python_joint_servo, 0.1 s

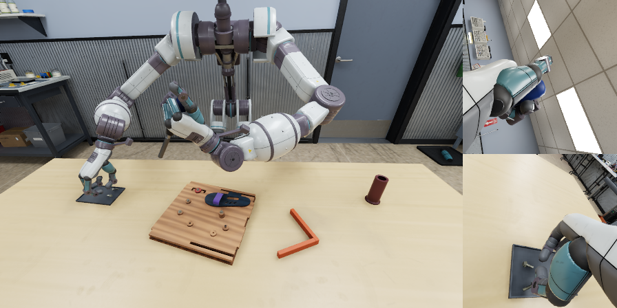R joints 35 54 -22 110 22 -76 61, 663 -433 25, 0 0 -100, 88 -48 0, 2, tips 24 42 133, 27 74 135, 8 54 93. L joints 83 28 -80 86 47 57 134, 710 -84 426, -46 -51 73, -87 42 -26, 0, tips 86 -117 98, 31 -42 88, 7 -42 72. Torso joints 469. Base. Camera 1233 127 550, -85 -9 -52, -8 100 -3
right.servo_j([0.617, 0.937, -0.391, 1.924, 0.389, -1.320, 1.057])
right.gripper.move(0.002)
right.move_thumb(0.024, 0.042, 0.133)
right.move_index(0.027, 0.074, 0.135)
right.move_middle(0.008, 0.054, 0.093)
left.servo_j([1.446, 0.495, -1.388, 1.502, 0.822, 1.004, 2.335])
left.gripper.move(0.000)
left.move_thumb(0.086, -0.117, 0.098)
left.move_index(0.031, -0.042, 0.088)
left.move_middle(0.007, -0.042, 0.072)
torso.move(0.469)
base.move(0.000, 0.000, 0.000)

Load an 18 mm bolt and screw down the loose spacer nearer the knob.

right.servo_j([0.623, 0.926, -0.398, 1.919, 0.380, -1.322, 1.058])
right.gripper.move(0.001)
right.move_index(0.026, 0.074, 0.135)
right.move_middle(0.008, 0.055, 0.093)
left.servo_j([1.447, 0.496, -1.388, 1.502, 0.820, 1.003, 2.335])
left.move_thumb(0.084, -0.118, 0.098)
left.move_index(0.032, -0.042, 0.081)
left.move_middle(0.008, -0.045, 0.070)
